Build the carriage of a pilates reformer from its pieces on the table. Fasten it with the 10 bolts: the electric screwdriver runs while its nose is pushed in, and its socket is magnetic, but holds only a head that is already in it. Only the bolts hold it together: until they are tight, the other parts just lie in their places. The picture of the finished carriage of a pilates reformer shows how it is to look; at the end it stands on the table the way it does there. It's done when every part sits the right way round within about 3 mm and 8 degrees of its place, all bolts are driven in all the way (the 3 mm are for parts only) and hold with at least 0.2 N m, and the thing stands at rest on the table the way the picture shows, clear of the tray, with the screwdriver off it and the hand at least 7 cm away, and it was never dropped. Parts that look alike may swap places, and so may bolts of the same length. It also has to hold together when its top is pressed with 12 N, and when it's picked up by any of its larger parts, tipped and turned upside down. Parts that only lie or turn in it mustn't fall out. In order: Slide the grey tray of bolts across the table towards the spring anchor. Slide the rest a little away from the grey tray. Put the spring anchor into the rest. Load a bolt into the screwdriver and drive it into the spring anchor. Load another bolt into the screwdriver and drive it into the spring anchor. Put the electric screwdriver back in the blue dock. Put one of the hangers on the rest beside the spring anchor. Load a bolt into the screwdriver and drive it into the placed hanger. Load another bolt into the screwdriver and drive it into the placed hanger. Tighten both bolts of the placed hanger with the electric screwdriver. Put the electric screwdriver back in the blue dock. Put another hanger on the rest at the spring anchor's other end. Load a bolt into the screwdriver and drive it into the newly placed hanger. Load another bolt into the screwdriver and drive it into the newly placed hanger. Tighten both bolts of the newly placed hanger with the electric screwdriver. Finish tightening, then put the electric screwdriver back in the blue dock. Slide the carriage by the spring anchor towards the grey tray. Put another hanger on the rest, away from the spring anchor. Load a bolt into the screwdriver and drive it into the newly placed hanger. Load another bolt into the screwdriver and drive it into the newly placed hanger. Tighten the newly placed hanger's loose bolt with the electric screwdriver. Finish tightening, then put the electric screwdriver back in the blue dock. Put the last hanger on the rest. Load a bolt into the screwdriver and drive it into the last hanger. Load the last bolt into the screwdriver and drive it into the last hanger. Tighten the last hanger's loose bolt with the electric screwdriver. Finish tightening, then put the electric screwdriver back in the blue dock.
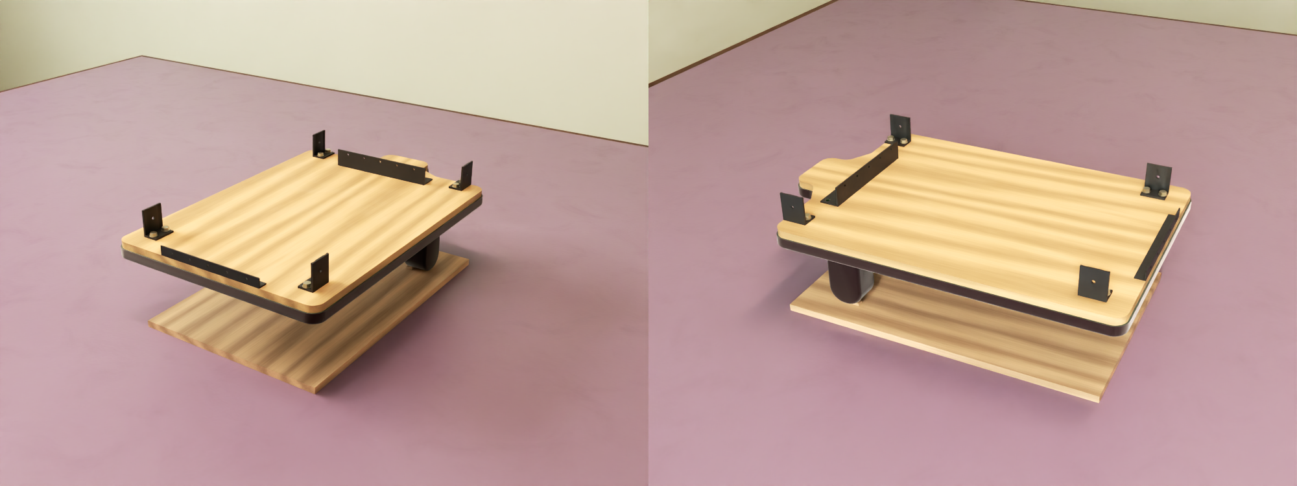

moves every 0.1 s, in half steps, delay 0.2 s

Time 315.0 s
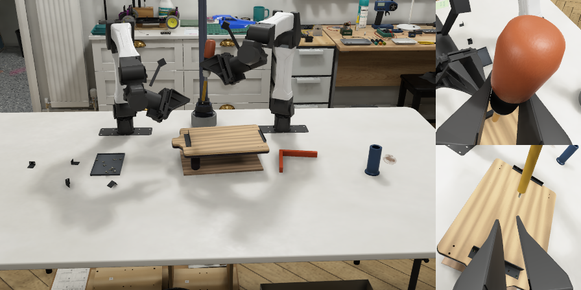C526 R470652648589542519544435438018 L481623658411537526537527589029

R440624470413480514500 L426556474528518500500
R449616472428482515496 L444534480521514504500
R459594473440484512500 L462508487516508507500
R470568476455488510500 L478486494
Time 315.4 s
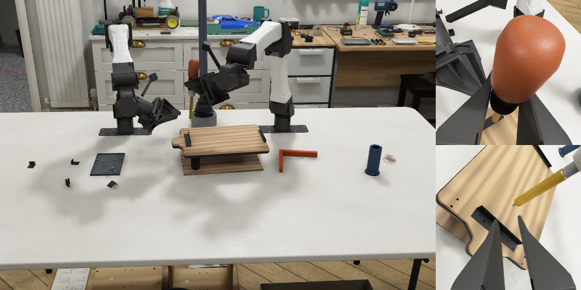C526 R463665646587549509549421463021 L470637653416539537545512588029

R480548482470492508506
R486534488481494507500
hold
hold
